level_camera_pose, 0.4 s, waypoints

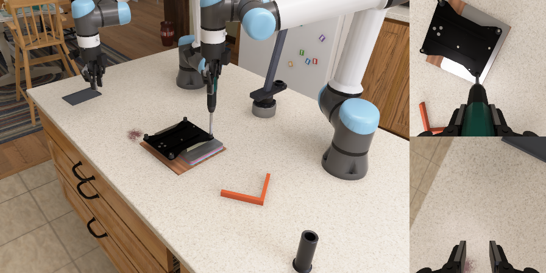R -407 589 1214, 0 100 0, 34 0 94, 30. L 30 506 1033, 1 100 0, 39 -1 92, 28. Camera 761, 1 57 82, 100 -1 0
R398647554500600500534500594030 L507626508501600500539499592028

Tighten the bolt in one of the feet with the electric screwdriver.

L507626508501600500539499592000
